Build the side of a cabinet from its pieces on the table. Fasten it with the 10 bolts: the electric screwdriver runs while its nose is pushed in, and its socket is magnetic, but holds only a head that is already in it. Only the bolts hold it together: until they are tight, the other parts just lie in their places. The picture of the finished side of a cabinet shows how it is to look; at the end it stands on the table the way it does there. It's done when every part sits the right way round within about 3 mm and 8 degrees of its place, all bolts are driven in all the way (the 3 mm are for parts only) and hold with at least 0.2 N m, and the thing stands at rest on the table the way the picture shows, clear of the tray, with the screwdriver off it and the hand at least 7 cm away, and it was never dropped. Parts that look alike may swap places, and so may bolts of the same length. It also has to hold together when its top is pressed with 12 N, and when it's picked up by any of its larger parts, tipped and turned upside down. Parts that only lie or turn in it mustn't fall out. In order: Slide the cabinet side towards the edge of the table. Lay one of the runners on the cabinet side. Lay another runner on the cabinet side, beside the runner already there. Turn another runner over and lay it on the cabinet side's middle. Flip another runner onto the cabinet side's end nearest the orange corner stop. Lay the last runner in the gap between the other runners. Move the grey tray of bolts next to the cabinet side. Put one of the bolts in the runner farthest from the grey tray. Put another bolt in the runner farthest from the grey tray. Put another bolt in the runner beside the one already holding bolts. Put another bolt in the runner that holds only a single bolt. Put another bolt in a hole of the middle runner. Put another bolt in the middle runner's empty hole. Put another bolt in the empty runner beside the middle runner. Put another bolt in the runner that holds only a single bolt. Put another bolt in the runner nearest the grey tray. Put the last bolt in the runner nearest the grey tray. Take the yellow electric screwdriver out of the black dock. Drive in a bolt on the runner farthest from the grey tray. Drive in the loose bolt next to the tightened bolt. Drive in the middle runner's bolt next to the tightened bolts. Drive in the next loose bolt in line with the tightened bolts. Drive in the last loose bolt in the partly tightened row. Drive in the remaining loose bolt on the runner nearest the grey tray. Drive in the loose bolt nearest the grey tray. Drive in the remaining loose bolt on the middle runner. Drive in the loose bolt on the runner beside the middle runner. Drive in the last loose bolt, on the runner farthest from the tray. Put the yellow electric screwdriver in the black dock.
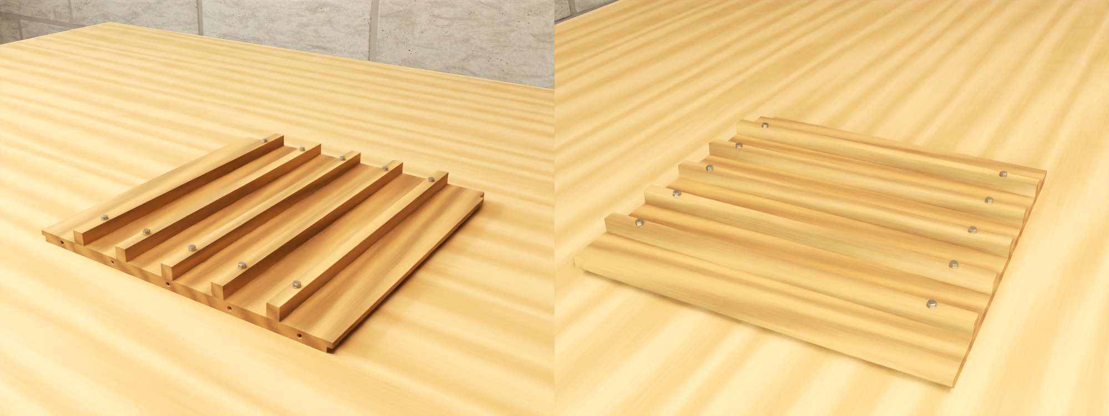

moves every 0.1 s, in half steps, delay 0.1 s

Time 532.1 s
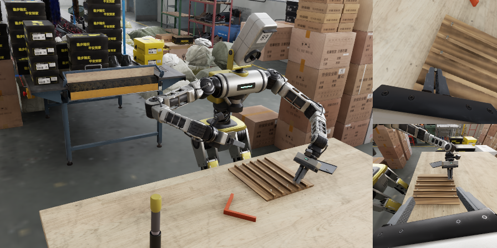C523 R562665591577546544557480420100e473641622 L639717601454582466437497578006e680662689

hold
hold
hold
hold
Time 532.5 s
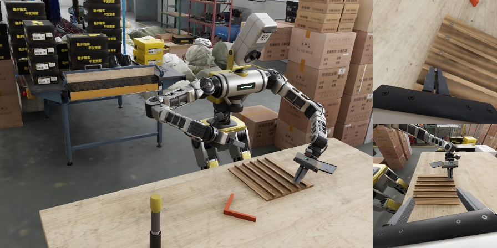C523 R562665591577546544557480420100e473641622 L639717601454582466437497578006e680662689

hold
hold
hold
hold
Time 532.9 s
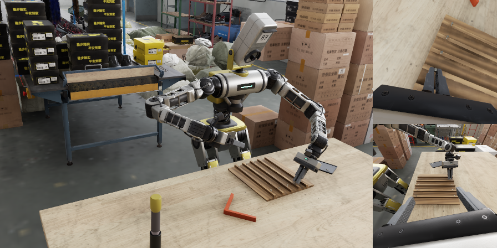C523 R562665591577546544557480420100e473641622 L639717601454582466437497578006e680662689

hold
hold
hold
hold
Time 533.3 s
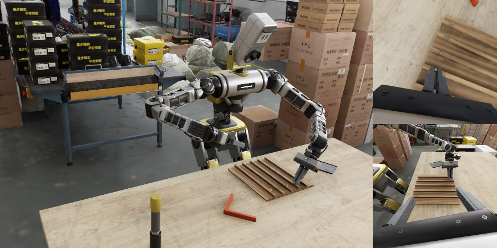C523 R562665591577546544557480420100e473641622 L639717601454582466437497578006e680662689

hold
hold
hold
hold
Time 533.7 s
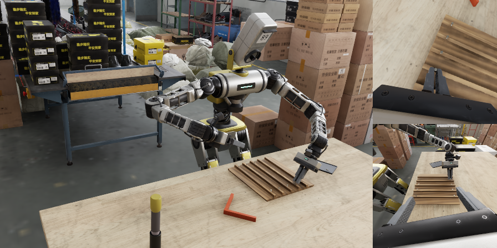C523 R562665591577546544557480420100e473641622 L639717601454582466437497578006e680662689

hold
hold
hold
hold
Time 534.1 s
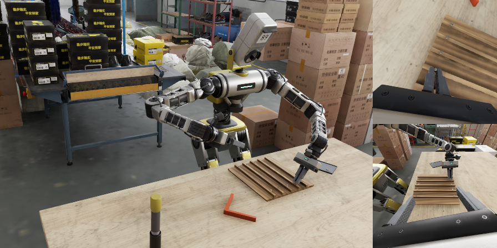C523 R562665591577546544557480420100e473641622 L639717601454582466437497578006e680662689

hold
hold
hold
hold
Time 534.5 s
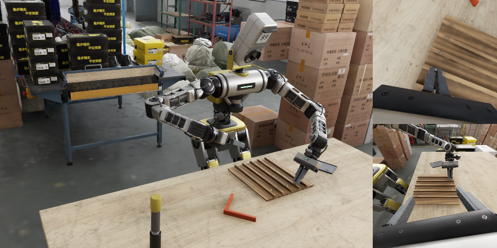C523 R562665591577546544557480420100e473641622 L639717601454582466437497578006e680662689

hold
hold
hold
hold
